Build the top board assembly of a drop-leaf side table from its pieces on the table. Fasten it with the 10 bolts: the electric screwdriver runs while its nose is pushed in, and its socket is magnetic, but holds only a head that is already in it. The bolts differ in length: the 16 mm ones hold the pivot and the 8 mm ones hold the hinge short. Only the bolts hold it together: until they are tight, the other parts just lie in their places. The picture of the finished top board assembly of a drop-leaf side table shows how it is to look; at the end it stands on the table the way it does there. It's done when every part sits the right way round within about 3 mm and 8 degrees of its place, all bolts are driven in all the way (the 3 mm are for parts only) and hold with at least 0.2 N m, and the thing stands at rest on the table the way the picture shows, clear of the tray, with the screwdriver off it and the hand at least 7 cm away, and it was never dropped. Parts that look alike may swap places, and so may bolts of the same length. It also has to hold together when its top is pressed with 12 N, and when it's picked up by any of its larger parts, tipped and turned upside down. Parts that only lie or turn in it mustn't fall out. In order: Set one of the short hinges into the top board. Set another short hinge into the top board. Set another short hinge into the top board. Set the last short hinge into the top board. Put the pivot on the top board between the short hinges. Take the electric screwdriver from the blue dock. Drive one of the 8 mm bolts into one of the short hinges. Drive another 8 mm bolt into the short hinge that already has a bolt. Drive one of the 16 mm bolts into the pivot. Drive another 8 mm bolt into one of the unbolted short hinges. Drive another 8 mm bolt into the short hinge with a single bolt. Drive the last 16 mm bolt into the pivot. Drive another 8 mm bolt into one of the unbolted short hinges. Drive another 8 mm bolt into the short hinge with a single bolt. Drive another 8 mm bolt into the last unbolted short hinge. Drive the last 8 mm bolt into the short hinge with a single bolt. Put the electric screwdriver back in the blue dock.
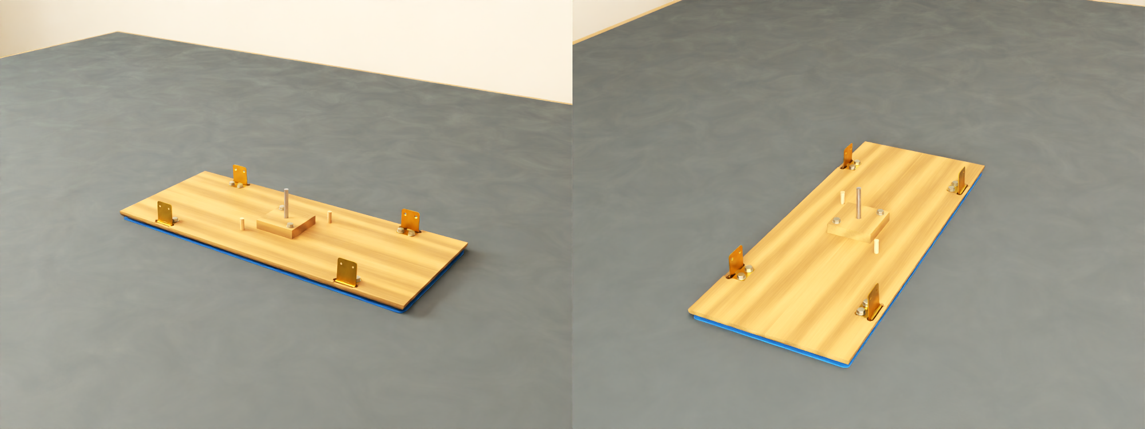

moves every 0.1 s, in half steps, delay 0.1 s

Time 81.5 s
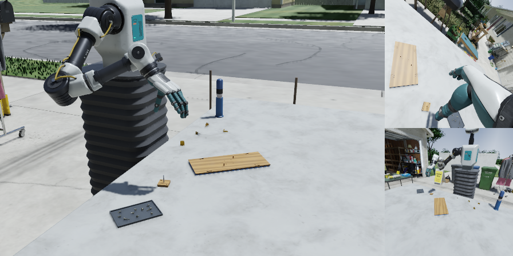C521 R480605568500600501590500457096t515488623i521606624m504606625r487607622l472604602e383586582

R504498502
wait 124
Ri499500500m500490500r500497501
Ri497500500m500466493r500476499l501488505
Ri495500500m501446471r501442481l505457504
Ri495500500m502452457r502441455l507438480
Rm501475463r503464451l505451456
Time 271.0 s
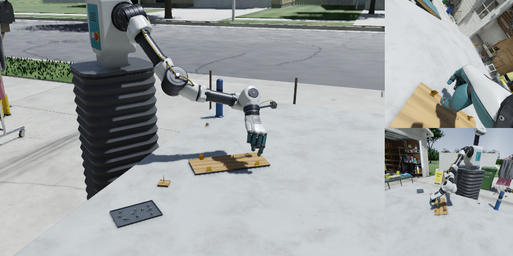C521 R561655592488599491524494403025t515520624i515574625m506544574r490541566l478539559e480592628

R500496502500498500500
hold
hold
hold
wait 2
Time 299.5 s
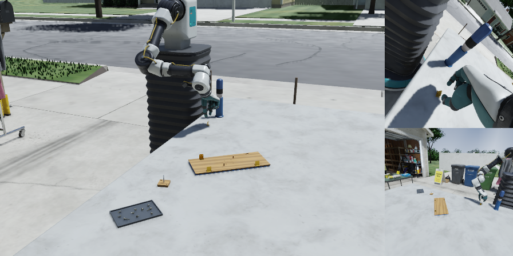C521 R519659717499600500558500582011t516529623i516567624m506544569r490541562l479540555e439591730

R500502500500538498500t500503500i500497500m500500497r500500497l500500498
R500504502500538500500t500505499i500494499m500500497l500500498
R500504502498538500500t500502500i500498500m500500497r500501497l500501498
R502502502498538500500t500505499i500495499m500500497
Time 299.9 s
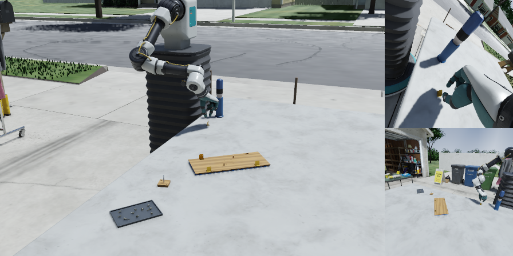C521 R519660717500600501578500563003t516534623i516561623m507544565r490540559l479540553e432587730

R500502502500538500500t500505499i501495499m500501498l500501499
R500502502500538500500t500505499r500501499l500501499
R500502502500538500500t500504499i500497499
R502502502500538500500i500497500r500501499
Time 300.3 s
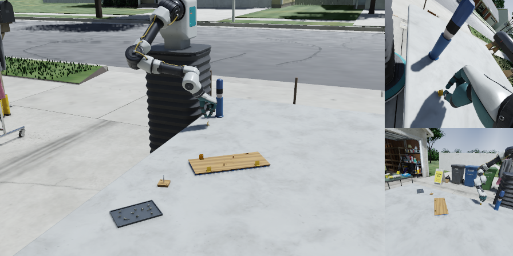C521 R518660717500600501592500539000t516539622i517556623m507544563r490542557l478542551e427586733

R502502502498536500500t500502500r499501499
R500502502498536500500t500502500i500498500
R500500502500538500500t500503500i500497500
R500502502500538500500t499491503i499507503m500499508r500498507l501498506
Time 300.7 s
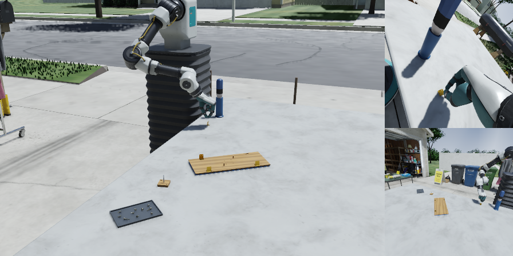C521 R518661717500600501599500513000t516541622i517555623m507545563r490543556l478542551e424588740

R502502500498538500500
R502504502498538500500
R502502502500538500500r500500502
R502502502500538500500m500500502r500500502l500500502
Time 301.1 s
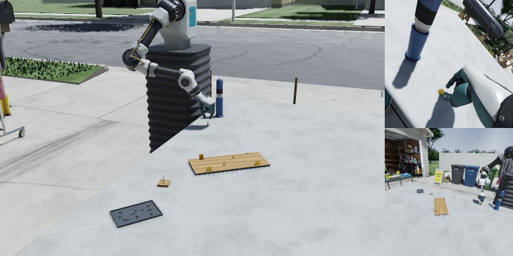C521 R518662717500600501599500485005t515533624i516561626m507543571r490541563l479540557e423594749

R502502500500538500500
R502502500498534500500m500500502r500500502l500500502
R502504500498530500500m499500502r500500502
R502510500500522500500l500499501
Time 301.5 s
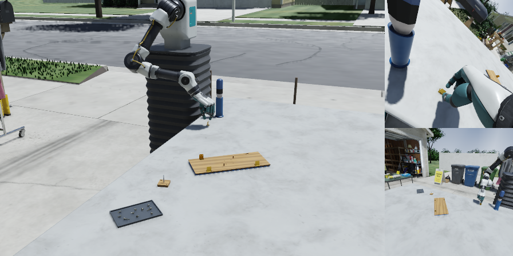C521 R518663716501600501592500460005t515532624i516562626m507543573r490541565l479540559e424599759

R502518500500514500500
R502524500m500500501
R502524502
R502514502
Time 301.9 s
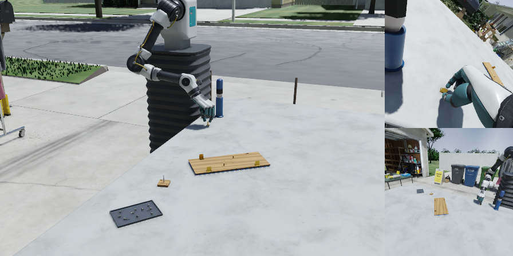C521 R518667716501600501588500452005t515532624i516562626m506543574r490541566l479539559e427602763

hold
hold
Rt500505500i500494500
hold
Rt500505500i501493500
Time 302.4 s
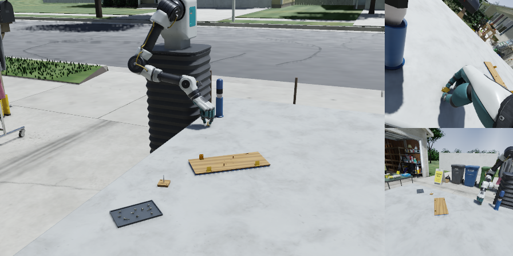C521 R518669716501600501588500452002t515535625i516559626m506543574r490541566l479539559e427602763

Rt500505500i501493499
Rt500505500
Rt500505500
Rt500503499i500496499m500500499
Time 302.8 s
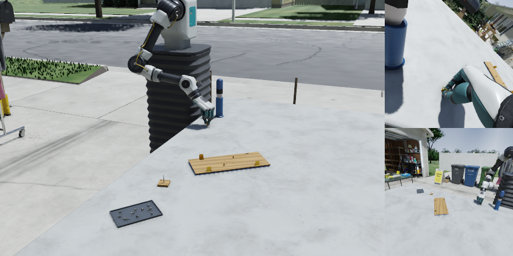C521 R518668716501600501588500452000t515539625i516553626m506543574r490541566l479539559e427602763

Rt501507497i502491497m500500497r500500498l500501498
Rt501510495i502487495r500500497l501500497
Rm500500497l501500497
Rt501512496m500500497r500500497l501501497
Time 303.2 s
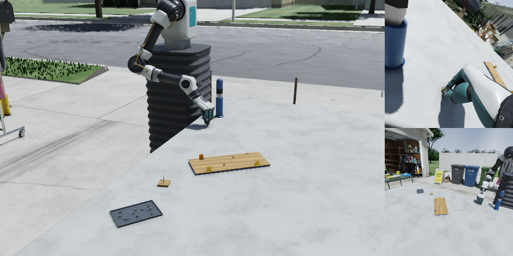C521 R518668716501600501588500452000t515540624i517550625m506543572r490541564l479539557e427602763

R502490500m500500497r500500497l500500498
R502480500m500500497l500500498
R502468502m500500497r500501497l500500498
R502458502m500500497l500501498
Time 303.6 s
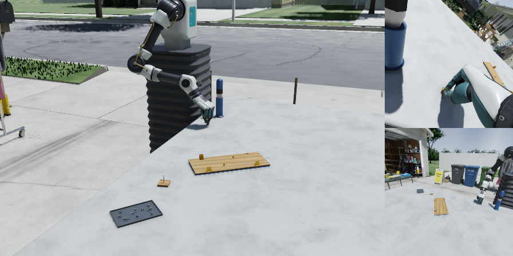C521 R518666716501600501588500452000t515540624i517551625m506543568r490540561l479539554e426601762

R502458502m500500497r500501497l500501498
R502466500m500500497r500501497l500501498
R504478500m500501498
Rr500501498l500501499
